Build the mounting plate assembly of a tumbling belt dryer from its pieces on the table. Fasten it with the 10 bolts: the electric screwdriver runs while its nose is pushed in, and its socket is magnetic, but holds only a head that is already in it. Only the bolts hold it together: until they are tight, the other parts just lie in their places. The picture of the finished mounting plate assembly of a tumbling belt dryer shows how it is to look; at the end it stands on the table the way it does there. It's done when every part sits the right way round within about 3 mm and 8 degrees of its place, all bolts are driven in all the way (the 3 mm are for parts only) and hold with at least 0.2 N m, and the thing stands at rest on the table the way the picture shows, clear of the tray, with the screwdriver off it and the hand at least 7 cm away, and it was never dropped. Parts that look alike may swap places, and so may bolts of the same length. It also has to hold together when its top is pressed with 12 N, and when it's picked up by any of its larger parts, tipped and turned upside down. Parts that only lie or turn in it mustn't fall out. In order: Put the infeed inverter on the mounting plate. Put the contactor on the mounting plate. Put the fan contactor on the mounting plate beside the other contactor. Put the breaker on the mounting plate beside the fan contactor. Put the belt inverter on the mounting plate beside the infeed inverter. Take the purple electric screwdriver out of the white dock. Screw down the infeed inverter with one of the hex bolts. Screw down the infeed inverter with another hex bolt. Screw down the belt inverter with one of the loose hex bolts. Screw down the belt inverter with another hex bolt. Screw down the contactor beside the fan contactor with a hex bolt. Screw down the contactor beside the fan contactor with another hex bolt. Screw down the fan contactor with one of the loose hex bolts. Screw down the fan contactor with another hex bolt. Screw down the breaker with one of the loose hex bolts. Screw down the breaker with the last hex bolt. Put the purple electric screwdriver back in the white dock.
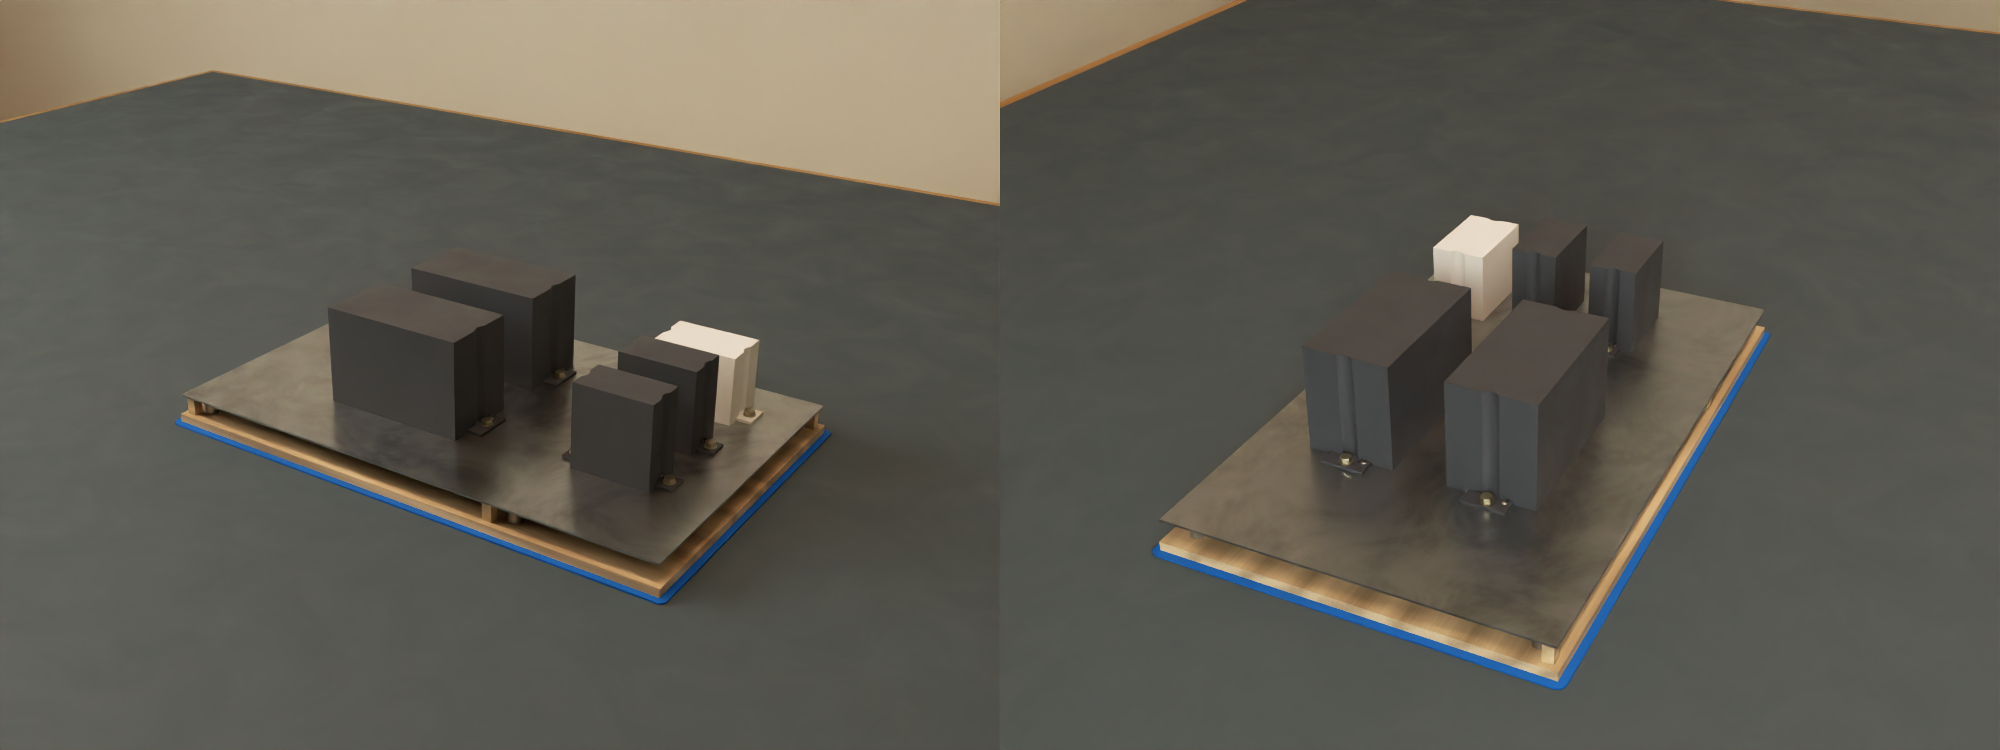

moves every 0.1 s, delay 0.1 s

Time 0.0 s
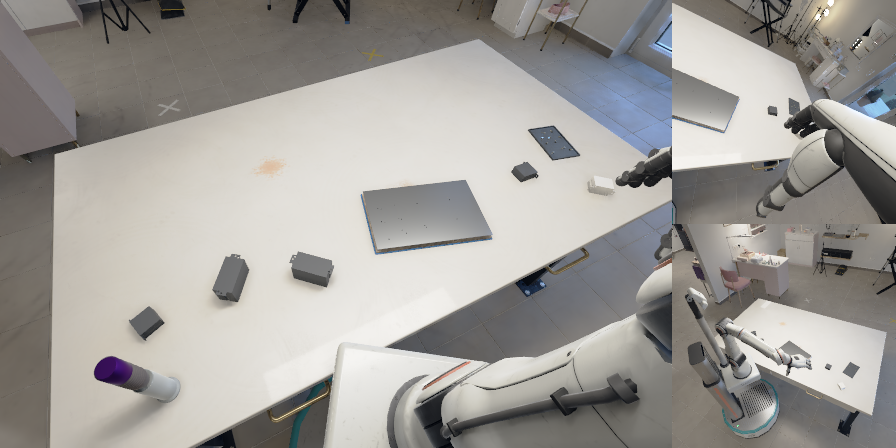C556 R636617335500600500515500599136t521485675i530648677m506649678r482650673l460647646e546530258 E508556

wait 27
B500499500
B500496502
B501490504
R500500500 B501484506
R501500500 B502479508
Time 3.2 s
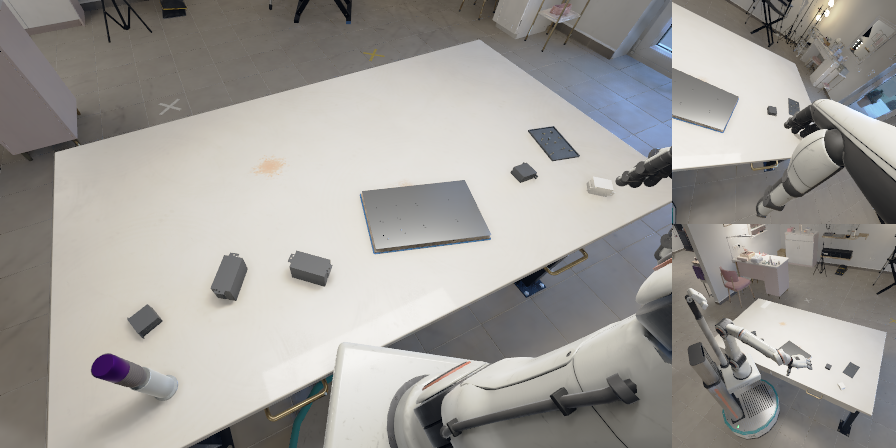C556 R638617335500600500515500599136t521485675i530648677m506649678r482650673l460647646e548530258 E508556

B502474511
B503469513
B503464515
B504458517
B504454518
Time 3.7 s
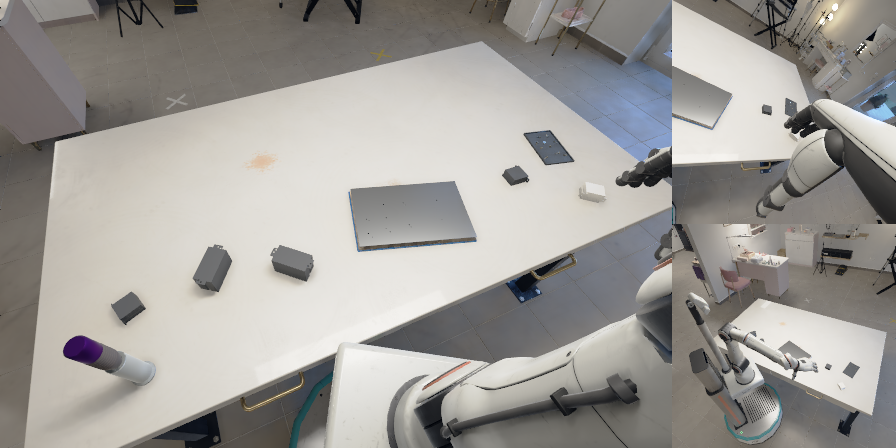C555 R638615338500600500514500599136t521485675i530648677m506649678r482650673l460647646e546527260 E508556

B504450520
B505447522
B506443523
B506439525
B506436526
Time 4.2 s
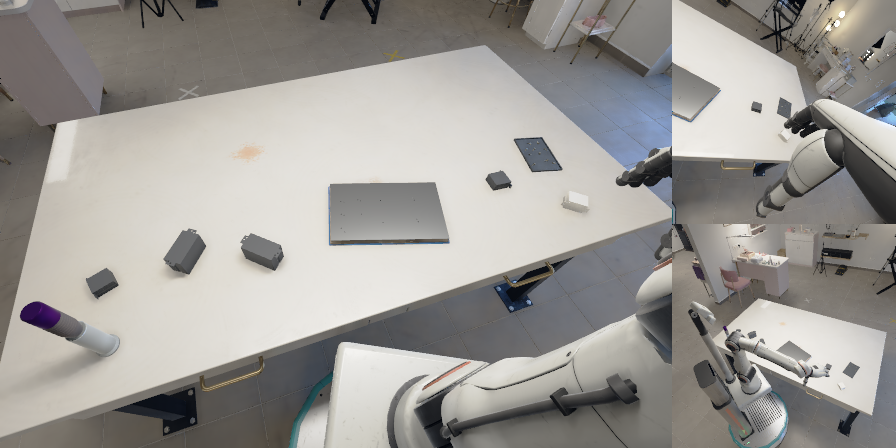C556 R643616337500600500513500599136t521485675i530648677m506649678r482650673l460647646e555528258 E508556

B506433527
B507431528
B507430529
B507427530
B507426530
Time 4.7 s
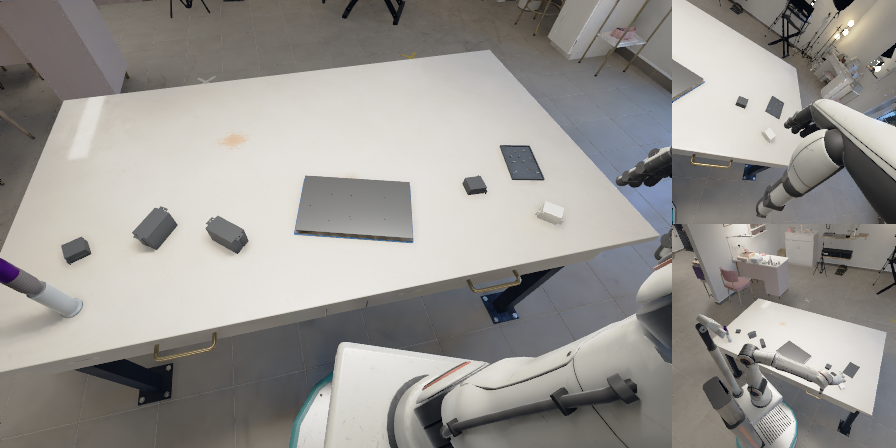C556 R643616338500600500512500599136t521485675i530648677m506649678r482650673l460647646e555528259 E508556

B507426530
B508427530
B508425531
B507427530
B507429529
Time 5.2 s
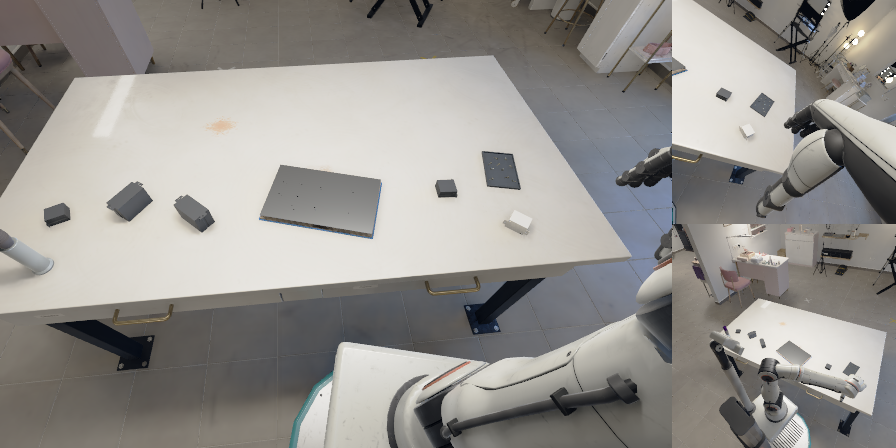C556 R641617336500600500514500599136t521485675i530648677m506649678r482650673l460647646e548529258 E508556

B507428529
B507430528
B506434527
B506437526
B506438526
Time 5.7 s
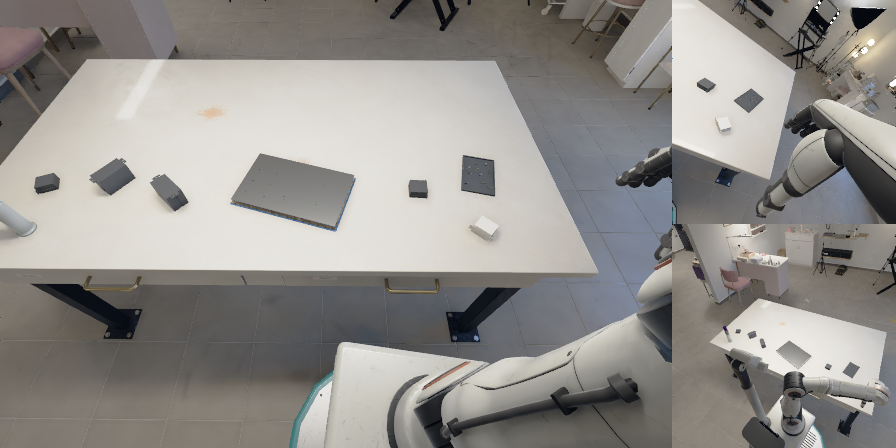C555 R645616336500600500513500599136t521485675i530648677m506649678r482650673l460647646e556529257 E508556

B506441524
B505445522
B505450520
B504454519
B504458518
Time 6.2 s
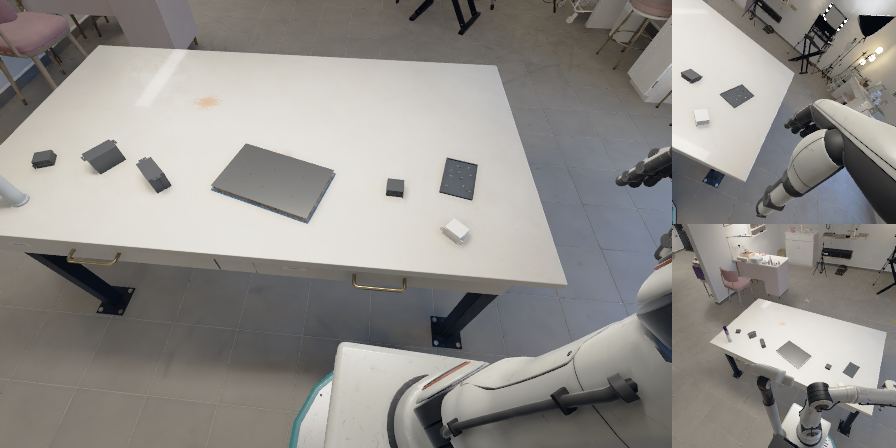C555 R639613339500600500512500599136t521485675i530648677m506649678r482650673l460647646e548526260 E508556

B503463515
B503467513
B502472511
B502477509
B501484507
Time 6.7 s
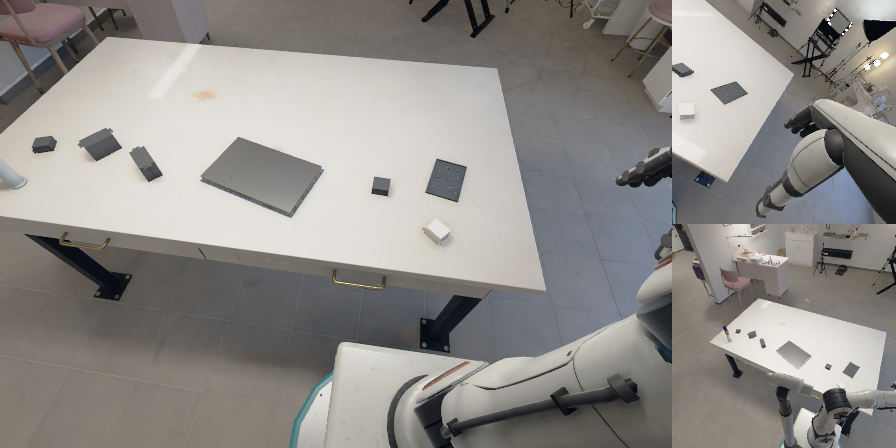C555 R637616337500600500514500599136t521485675i530648677m506649678r482650673l460647646e546528260 E508556

B501489505
B500494502
hold
hold
hold
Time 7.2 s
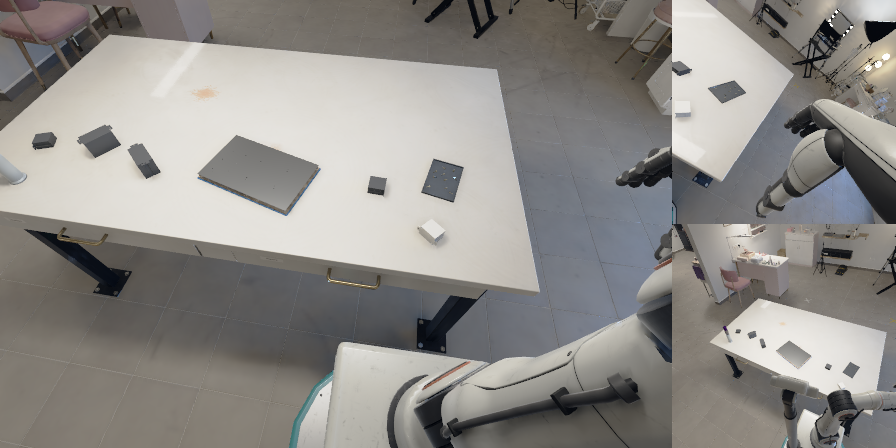C556 R638617334500600500513500599136t521485675i530648677m506649678r482650673l460647646e549529256 E508556

hold
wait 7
R500500500
R500504500e500505500
R499511500e500511500
R499517500e500518500
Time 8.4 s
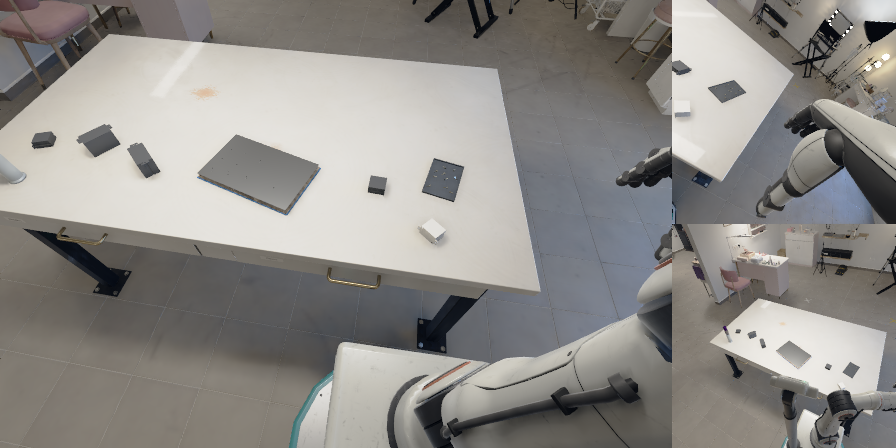C556 R639618334500600500513500599136t521485675i530648677m506649678r482650673l460647646e549529256 E508556

R499521500e500523500
R500526499e500528500
R500530499e499532500
R500533500e499537500
R500534500e498542499
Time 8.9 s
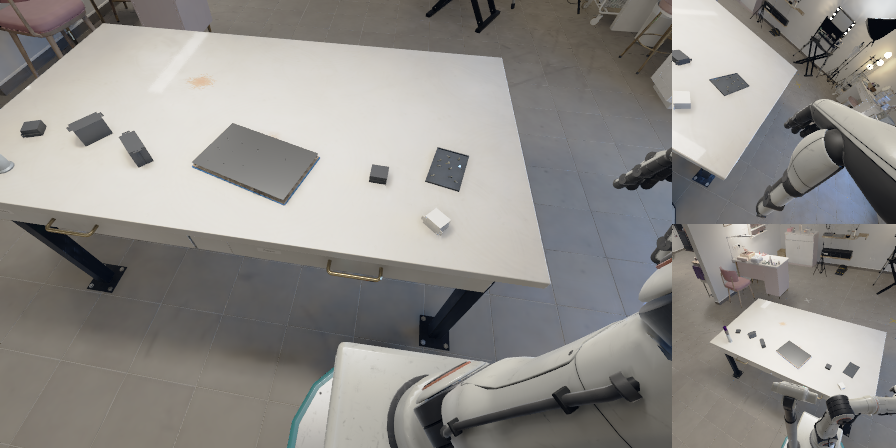C556 R637621334500600500514500599136t521485675i530648677m506649678r482650673l460647646e548529257 E508556

R499533500e497546499
R499533500e496551498
R500529500e495553498
R500526500e494554497
R500521500e493551497
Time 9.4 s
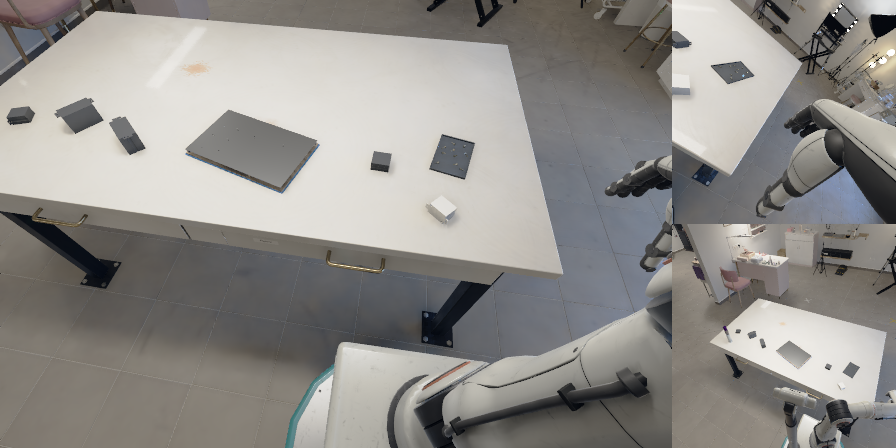C555 R631623339500600500515500599136t521485675i530648677m506649678r482650673l460647646e543527263 E508556

R500516500e493547497
R500509500e494540497
Re495530497
R500500499e496520498
hold
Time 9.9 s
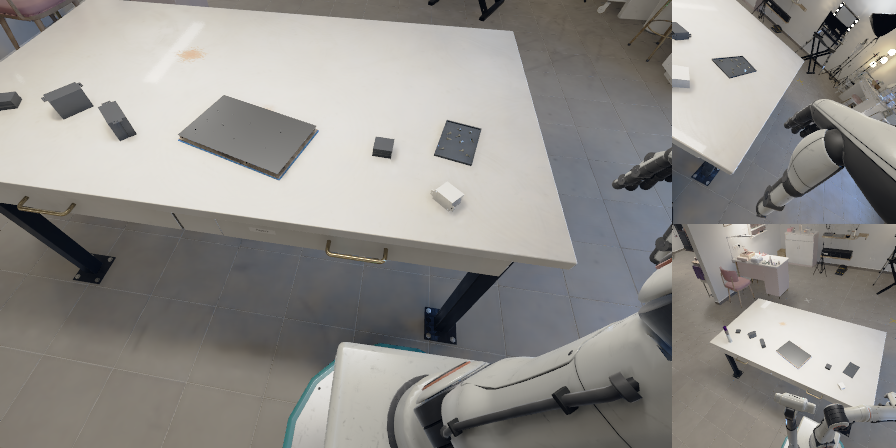C555 R637618334500600500516500599136t521485675i530648677m506649678r482650673l460647646e546528257 E508556

hold
hold
hold
E498498
E485490
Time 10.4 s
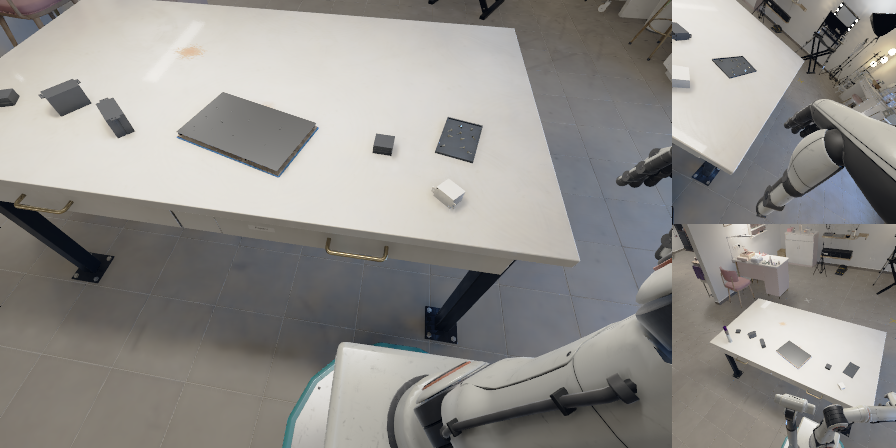C555 R637615333500600500515500599136t521485675i530648677m506649678r482650673l460647646e546528257 E508556

E470480
E464476
hold
hold
hold
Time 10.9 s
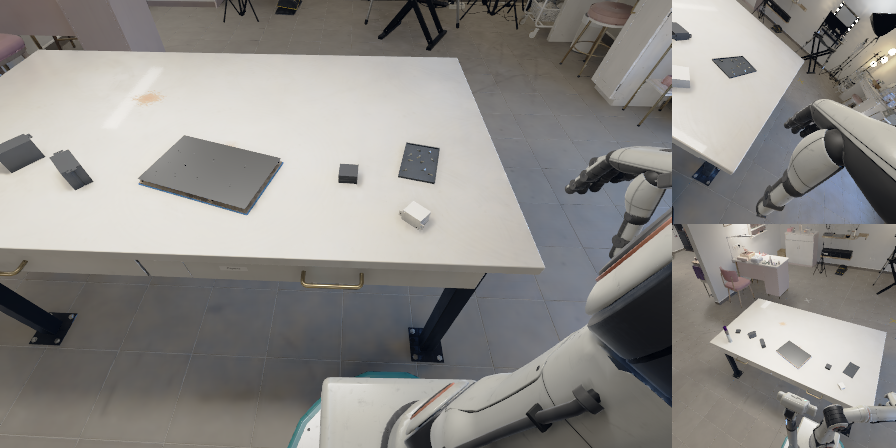C550 R624616352500600500502500600136t521485675i530648677m506649678r482650673l460647646e544528264 E501550

hold
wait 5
Ri498500500m500482499r500493501l500499500
Ri495500500m500444486r500461498l502479508
Ri493500499m502420452r502416467l507436502
Ri494500499m503436432r503418431l510412468
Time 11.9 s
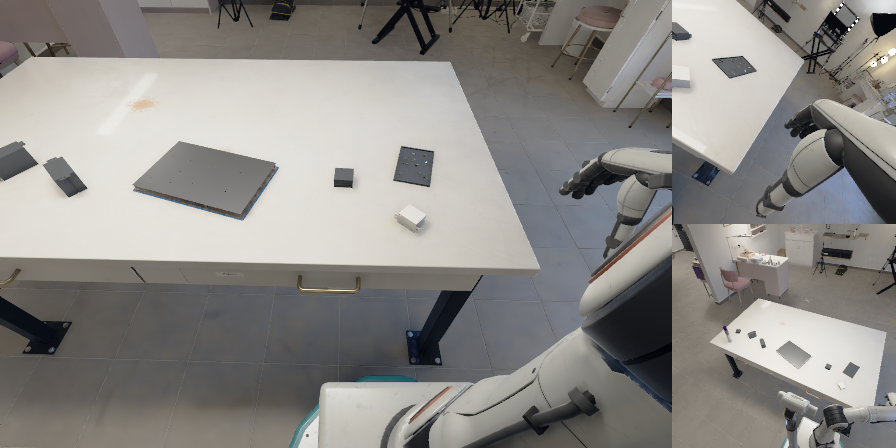C550 R620618353500600500500500600122t521485675i526648677m505609671r482623673l461634651e541530264 E500550

Rm503470445r502455431l507434435
Rr501490456l503474440
Rm500499493r501500485l500500469
Rm500500498r501499494l501501495
Rl501500497
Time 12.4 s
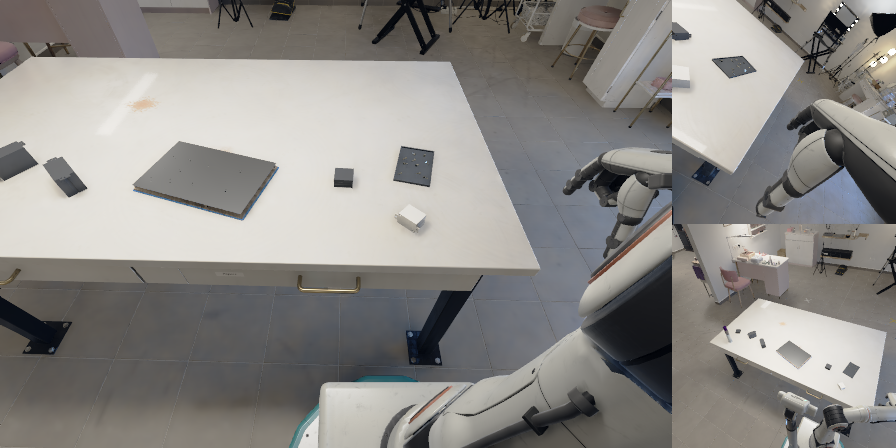C550 R620617353500600500501500600099t521484675i522648676m509562606r485557597l469555588e541530264 E500550

Rl501500498
hold
hold
R497500501
R492500503499500501500
R482500506498499501500t500502501i500498501
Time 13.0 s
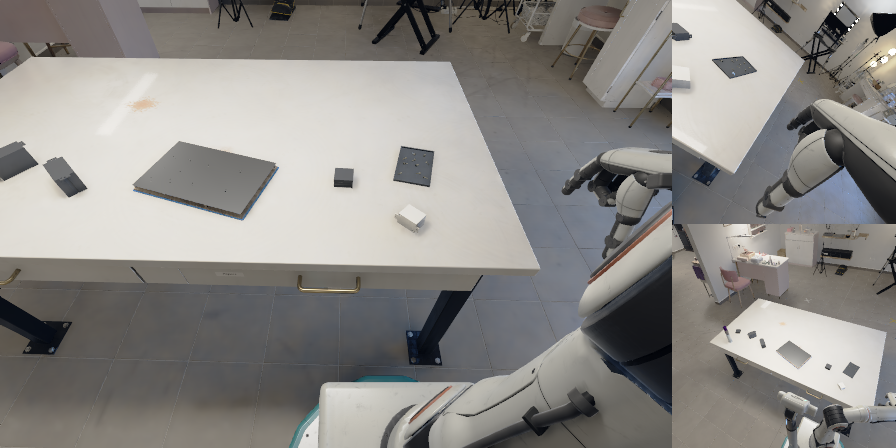C550 R619618353500600500500500600099t521484675i522648676m509562605r486557594l470555585e541530264 E500550

R472501509497499501500
R462501511495499502500t500504501i500496501
R454502514494499502500
R449502516495498502500t500504501i500497501
R447502517495498501500
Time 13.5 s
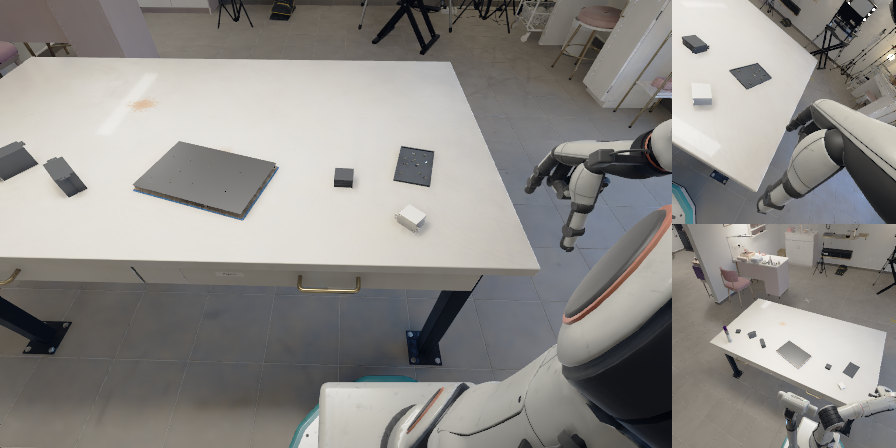C550 R600619359497600491498509600093t522488676i522644677m509562605r486557594l470555585e537530261 E500550

R447502516495499501500i500496501
R447502516496499501500t500507502i500490502m500500498r500501498l500501498
R447502515497499501500t500517503i500480503m500500496r500500496l501500496
R446502515497499500500t500531504i500469503m500500495r500500496l501501496
R445502516497499500500t501529502i501472501m500500495r500500496l501501496
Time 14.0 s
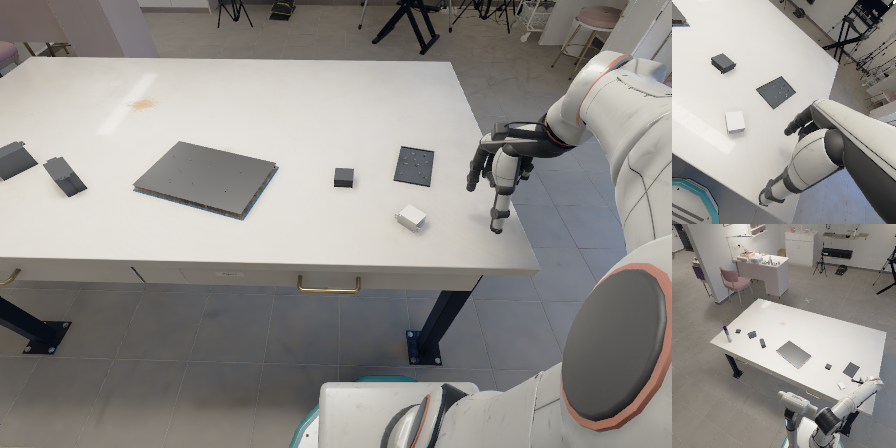C550 R571620367497598482497518598072t522502679i522628681m509562603r486557591l470555583e535530256 E500550

R446502516498499500500t501528499i502473498m500500495r500500496l501501496
R446503515498499499500t500515496i501486496m500500496r500500496
R446503516499499499500t499487496i499516497m500502505r500500503l500499502
R447503516500499499500t499479497i498524499m500502506r500500504l499501504
R447502515500499500500t499476499i498526500m500500508r500499504l499501504
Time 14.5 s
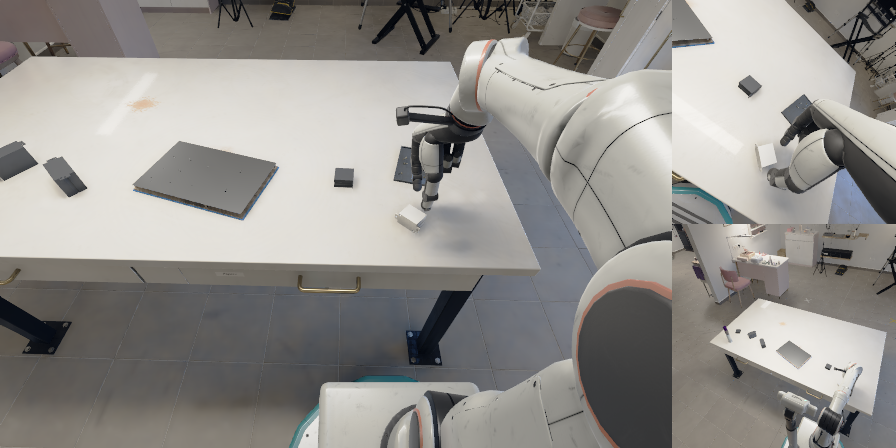C550 R545620377501597477496523597040t522524678i522609678m509563600r486557589l470556580e540528258 E500550

R446502515501499500500t500506500i499494500r500500503l500500503
R446503515502499499500t500506500i500493500
R447503515502499499500t500497500i500503500r500501502
R447502515502498500500t500488500i500512500l501499501
R448502515503498500500t500496500i500503500
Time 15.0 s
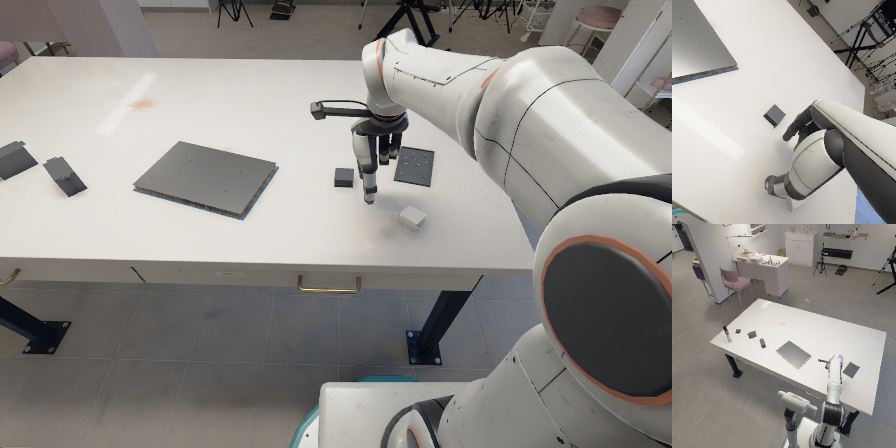C550 R516622385505597478495522597055t521514677i521620679m509562606r486557593l469556584e539528267 E500550

R448502515504499500500t500498499i500501499
R448502514504499500500t500502500i500497500
R447502514504498501500t500509500i500493500m500500498r500500499l500500499
R448501515504498502500t501519499i501484499m500499495r500500496l500500496
R449501514505498502500t501530497i502473497l501500496
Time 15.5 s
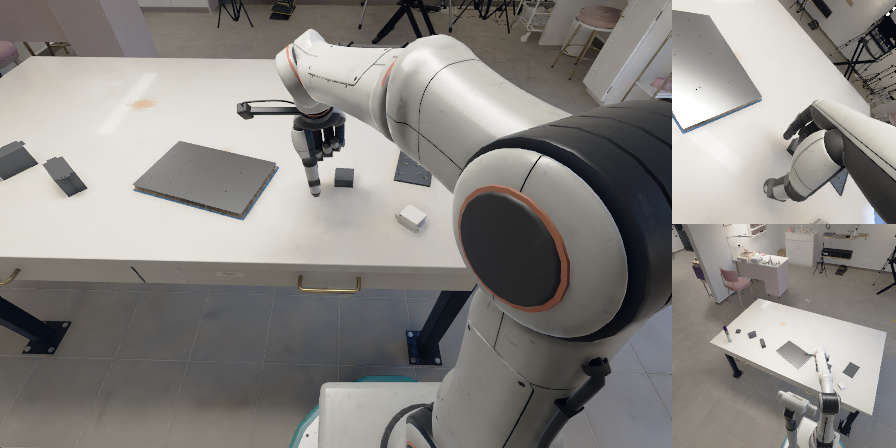C550 R487623394507598484492517598053t521515677i521617678m509562605r486557593l470555584e533530279 E500550

R448502514506498502500t500497500i500502500m500500502r500500502l500500501
R448503514506497503500i499511501r500500503
R449502514505497503500t499486501i499513501
R450502514505497504500t500496500r499500501
R453502513506497504500t500502500i500498500
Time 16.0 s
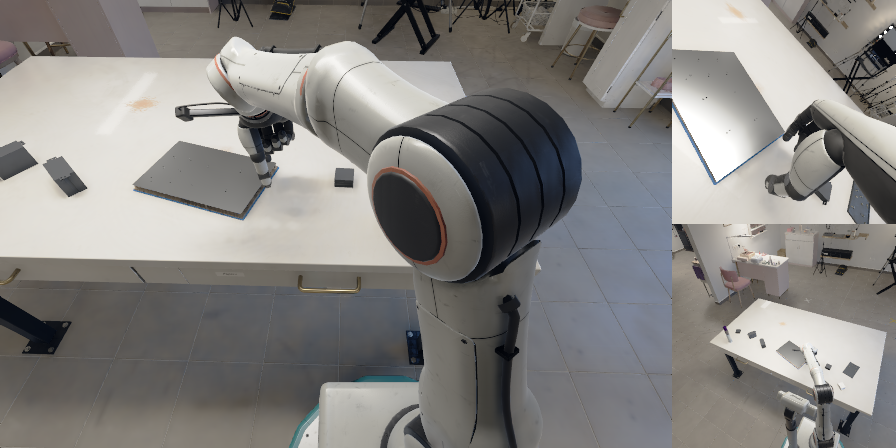C550 R458625402505600493487508599048t521519677i521615678m509562605r486557593l470555584e522535290 E500550

R461501511505498504500
R470500508504498504500t500502500i500498500
R480500506503498503500t500501500
R491500503502499502500
R499499501
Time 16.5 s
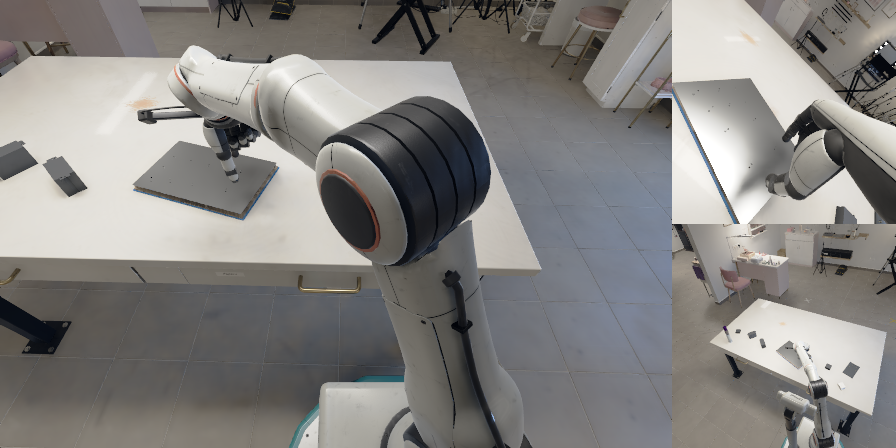C550 R440626407501600499483501599045t522520677i521612678m509562605r486557594l469555584e513540297 E500550

hold
hold
hold
hold
hold
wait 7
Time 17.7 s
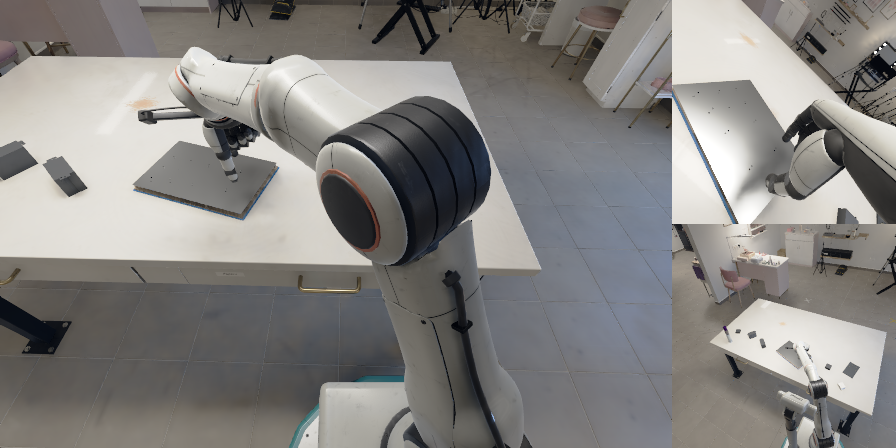C550 R440626408500600500483500599045t521520677i521612678m509562605r486557594l469555584e513540296 E500550

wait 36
B500502500
B500509500
B500520500
B501532500
B501541500
B501550500
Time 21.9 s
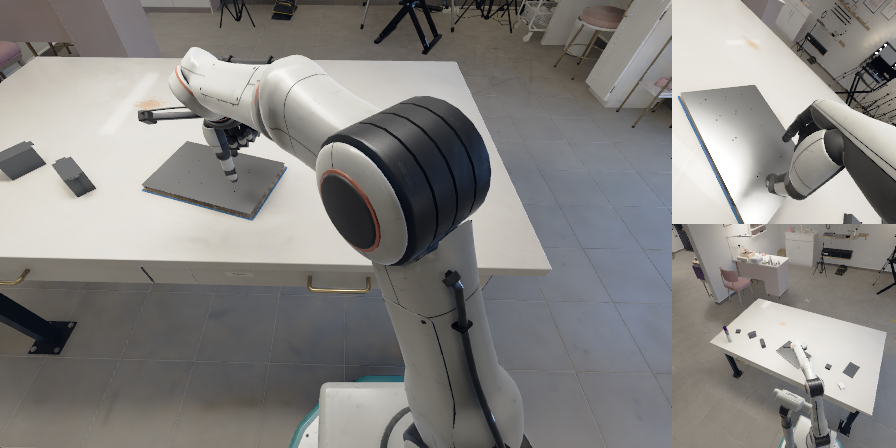C551 R435630402500600500481500598045t521520677i521612678m509562605r486557594l469555584e510544292 E500550

R500499499 B501557500
B502562500
B502566500
B501566501
B501565501
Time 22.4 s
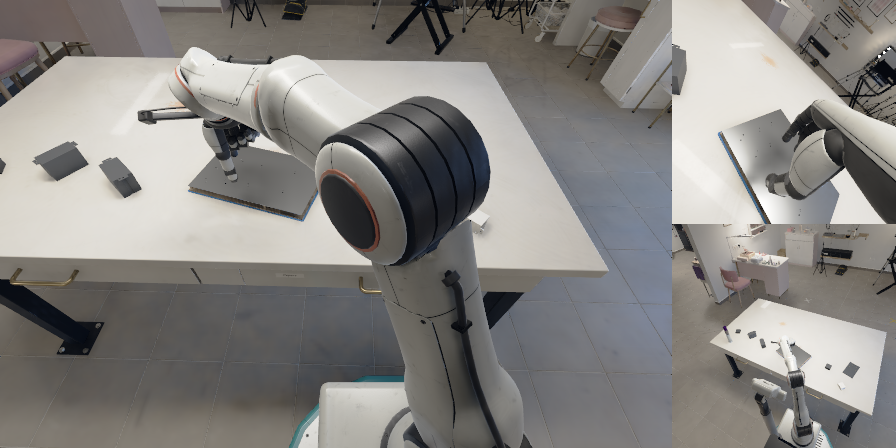C550 R435625404500600500482500598045t521520677i521612678m509562605r486557594l469555584e510539294 E500550

R501498499 B501561500
B501553500
B501546500
B501537500
B501527500
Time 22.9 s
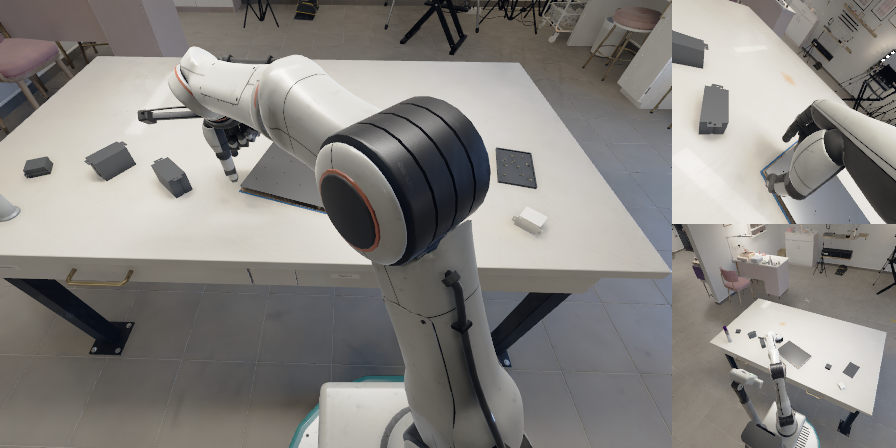C550 R434628404500600500482500598045t521520677i521612678m509562605r486557594l469555584e508542294 E500550

B501515500
hold
hold
hold
hold
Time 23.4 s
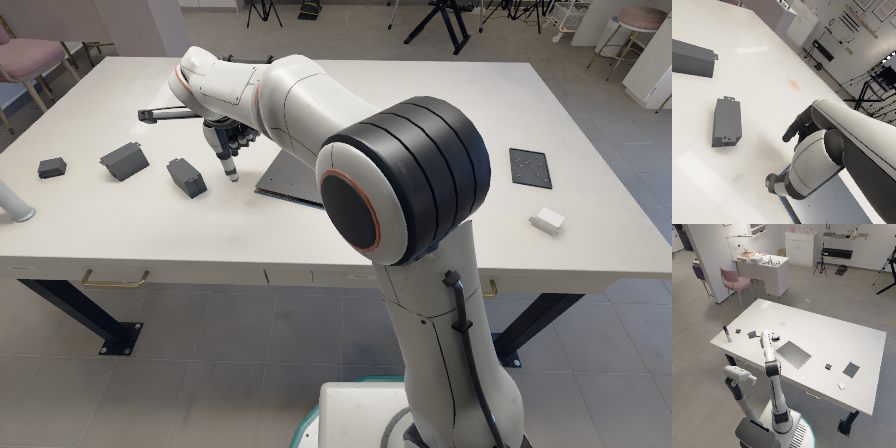C551 R439629405500600500483500598045t521520677i521612678m509562605r486557594l469555584e513543295 E500550

hold
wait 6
Ri500501500
Rt500493501i502510502m499501512
Rt500480501i506520502m498517545
Rt500470500i510530500m499546566
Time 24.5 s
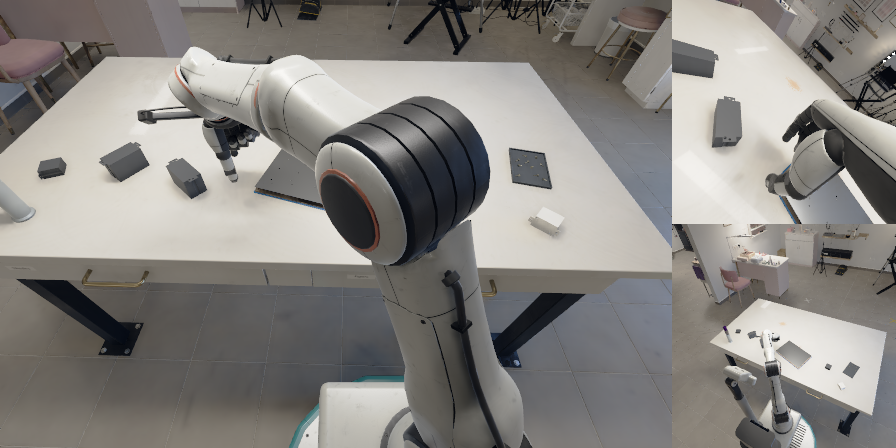C551 R438629405500600500483500598052t521517677i522618679m508562613r486557594l469555584e512543295 E500550

Rt500472497i508521498m501575555
Rt500483497i506515497m502568527
Rm502542505
Ri502507498m501518500
Ri501503499
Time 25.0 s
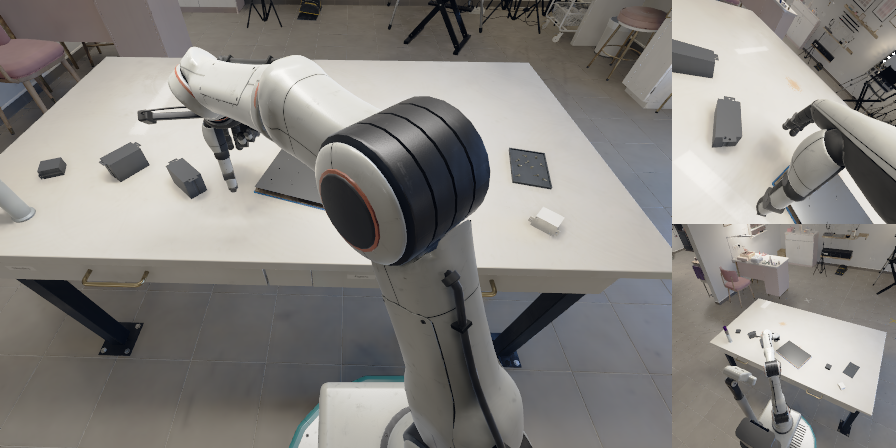C551 R438629405500600500483500598136t521485675i533646678m509643678r486557594l469555584e512543295 E500550

hold
hold
R501497499
R501494499
R501489499
R501484499t500502501i500498501m500497500
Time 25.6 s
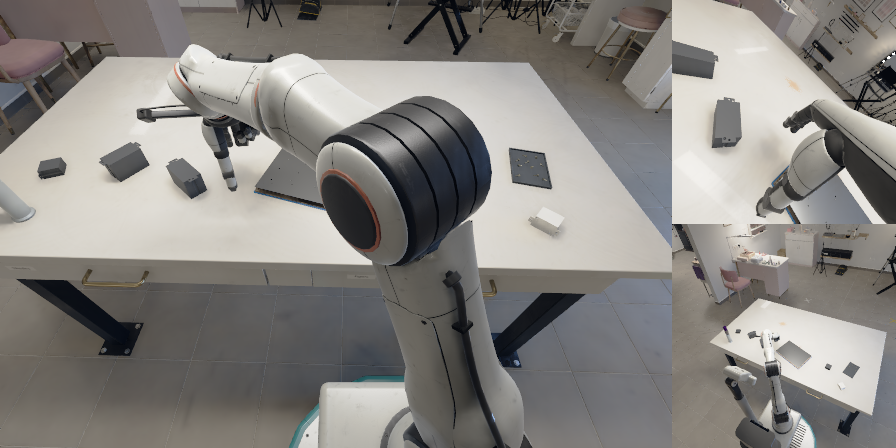C551 R438628405500600500483500598136t521485675i534648677m509649678r486557594l469555584e513543295 E500550

R496479499501498498500t500501500i500499500m500499499
R490476498502495494500t500503501
R480484495504491488500t500503501i500499500m499500500
R472497493506487484500i500497501m500499501
R466506491508484482500t500503501
